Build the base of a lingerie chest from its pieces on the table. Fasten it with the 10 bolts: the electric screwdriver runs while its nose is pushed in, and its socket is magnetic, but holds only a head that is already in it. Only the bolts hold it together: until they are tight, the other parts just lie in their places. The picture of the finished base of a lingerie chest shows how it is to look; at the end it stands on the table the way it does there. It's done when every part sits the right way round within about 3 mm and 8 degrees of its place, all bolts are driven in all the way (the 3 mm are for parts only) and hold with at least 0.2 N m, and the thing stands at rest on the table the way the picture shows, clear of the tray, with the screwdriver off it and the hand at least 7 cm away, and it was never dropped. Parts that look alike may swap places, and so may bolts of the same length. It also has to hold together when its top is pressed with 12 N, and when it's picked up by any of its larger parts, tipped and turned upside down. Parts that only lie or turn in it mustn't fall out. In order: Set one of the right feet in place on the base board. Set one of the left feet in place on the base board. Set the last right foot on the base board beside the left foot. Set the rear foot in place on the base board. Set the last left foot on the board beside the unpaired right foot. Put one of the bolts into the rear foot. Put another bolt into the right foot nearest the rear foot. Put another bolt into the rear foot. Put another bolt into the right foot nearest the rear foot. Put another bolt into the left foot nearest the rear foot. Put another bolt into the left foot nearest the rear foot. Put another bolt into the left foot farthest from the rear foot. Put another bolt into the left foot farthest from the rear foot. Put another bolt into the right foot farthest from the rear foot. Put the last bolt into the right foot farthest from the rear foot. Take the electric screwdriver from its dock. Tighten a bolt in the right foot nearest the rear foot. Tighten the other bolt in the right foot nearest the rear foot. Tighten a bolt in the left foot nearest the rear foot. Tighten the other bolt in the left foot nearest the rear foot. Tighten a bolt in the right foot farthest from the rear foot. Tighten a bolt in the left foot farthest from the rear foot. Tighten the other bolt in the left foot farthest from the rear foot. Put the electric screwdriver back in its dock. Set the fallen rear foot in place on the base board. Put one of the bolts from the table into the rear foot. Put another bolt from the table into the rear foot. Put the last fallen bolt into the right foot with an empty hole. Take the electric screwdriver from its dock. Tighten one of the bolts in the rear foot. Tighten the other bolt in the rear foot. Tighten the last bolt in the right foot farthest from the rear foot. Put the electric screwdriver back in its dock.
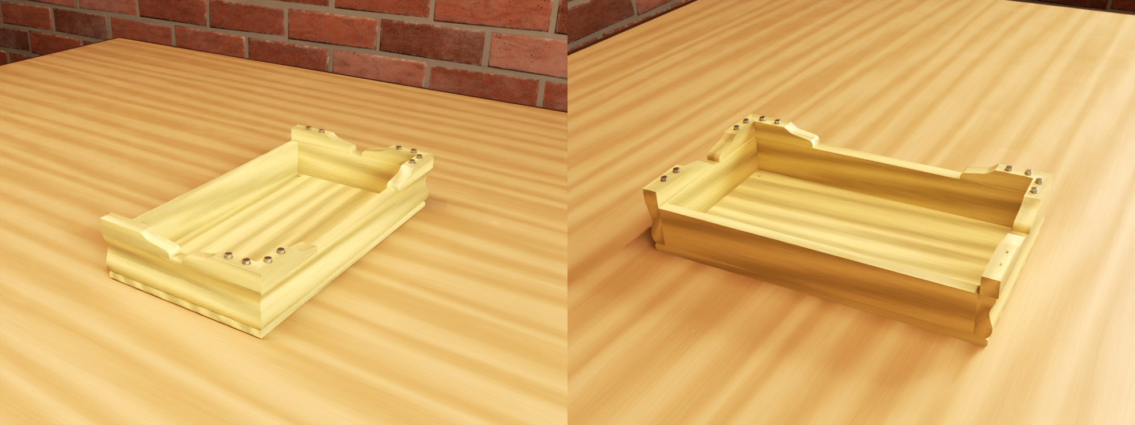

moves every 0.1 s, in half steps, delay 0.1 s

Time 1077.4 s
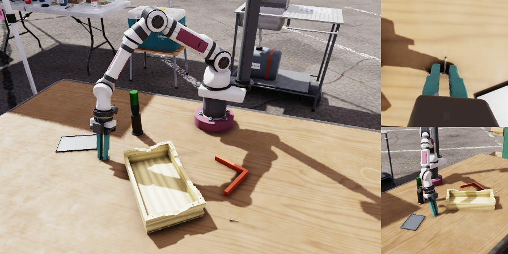C534 R425668447491596474405500532012

hold
hold
R498502501500500500497
hold
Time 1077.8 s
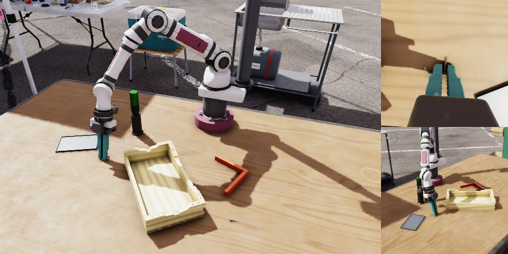C534 R425668447492596474405500532006

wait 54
R500498500501500502500
R498488501504498505500
R503474501511494507500
R507462502523488511500
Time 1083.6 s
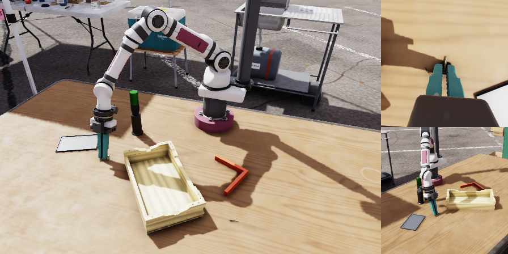C534 R425667447490596475405499531006

R513454501538480516500
R519448499552474519500
R523446500562470522500
R531446497567468520500
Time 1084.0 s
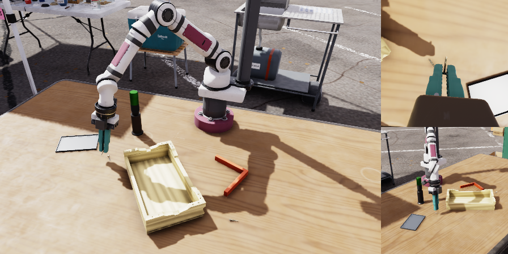C534 R428658447483598496403484516006

R538450492570468516500
R543456490573470513500
R549466488576474508500
R556474485576476503500
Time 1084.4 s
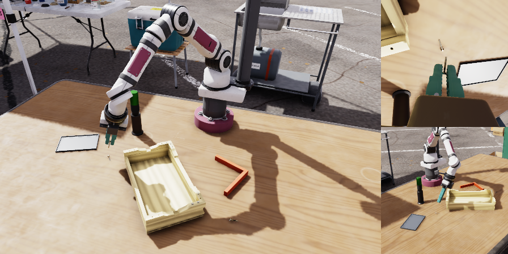C534 R436649446468588536405473483006

R558484483574478498500
R553492482573482494500
R546502485564488495500
R537512490549492494500
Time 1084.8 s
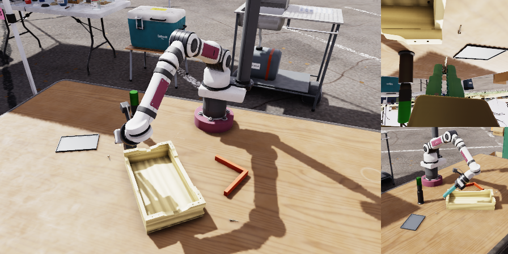C534 R446644443460560569410489457006

R526516495535496496500
R514516497
R506512498506500500500
R503506501502500499500
